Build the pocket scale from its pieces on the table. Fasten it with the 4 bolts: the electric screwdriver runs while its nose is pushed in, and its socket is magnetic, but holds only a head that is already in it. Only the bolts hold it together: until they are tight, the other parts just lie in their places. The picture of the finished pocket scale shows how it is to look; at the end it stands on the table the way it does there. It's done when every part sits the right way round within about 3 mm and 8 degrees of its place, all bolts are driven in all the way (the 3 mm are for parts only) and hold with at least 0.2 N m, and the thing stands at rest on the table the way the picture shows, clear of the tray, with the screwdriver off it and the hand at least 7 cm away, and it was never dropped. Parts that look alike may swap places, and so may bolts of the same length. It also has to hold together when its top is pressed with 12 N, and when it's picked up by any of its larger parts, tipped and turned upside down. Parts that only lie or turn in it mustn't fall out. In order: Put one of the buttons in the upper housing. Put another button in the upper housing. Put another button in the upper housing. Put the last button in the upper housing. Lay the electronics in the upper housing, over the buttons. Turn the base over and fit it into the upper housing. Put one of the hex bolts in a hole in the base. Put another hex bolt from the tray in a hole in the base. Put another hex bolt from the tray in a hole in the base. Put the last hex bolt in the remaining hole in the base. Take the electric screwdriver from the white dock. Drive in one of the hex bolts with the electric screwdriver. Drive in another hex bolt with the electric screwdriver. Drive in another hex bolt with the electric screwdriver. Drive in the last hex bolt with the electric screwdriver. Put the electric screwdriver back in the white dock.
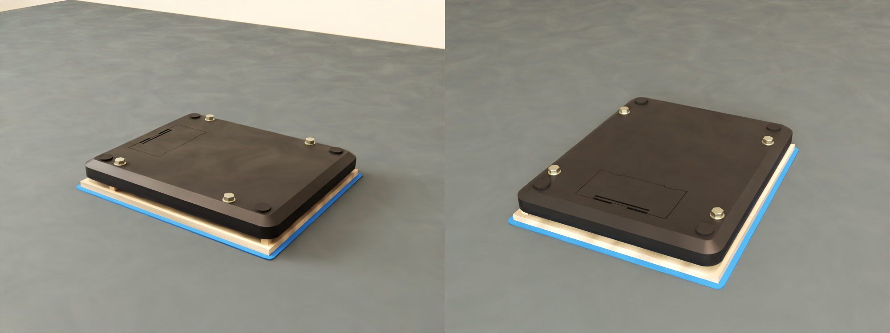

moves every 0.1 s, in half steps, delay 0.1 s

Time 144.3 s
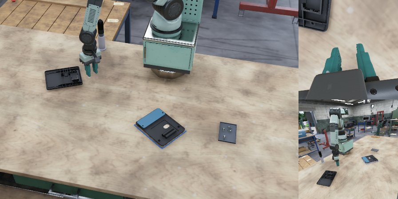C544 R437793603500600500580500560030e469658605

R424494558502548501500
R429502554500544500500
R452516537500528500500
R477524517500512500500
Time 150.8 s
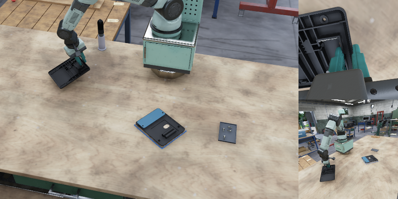C544 R425792625524595520575469558017e460672602

R500448513529452472500
R497450500532452474500
R494454491533454480500
R496458482533456483500
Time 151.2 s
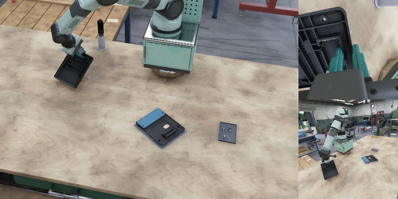C544 R425781627529582549543443570017e464675592

R498458473535456484500
R501462466534458488500
R504468458533458493500
R508472453534458495500
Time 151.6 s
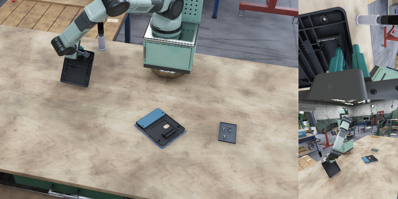C544 R425774622519566573518425563017e473679579

R513474452534462495500
R519478449532462497500
R526482449532462501500
R533486447529464505500
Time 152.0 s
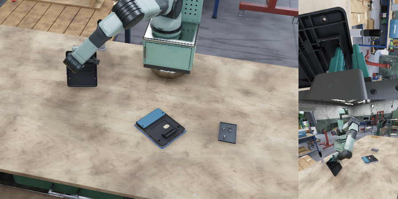C544 R428768610493543590497410543017e488684566

R538490441531464506500
R541490443530466507500
R547492445528464509500
R551492446526466509500
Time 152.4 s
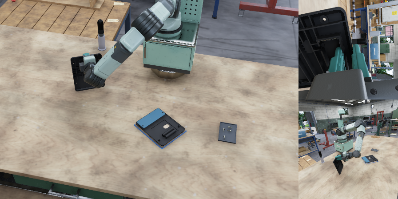C544 R436765598467522592494402521017e506691555

R553494447524468511500
R558496446525468514500
R558498454524468515500e593540490
R561502459522468514500
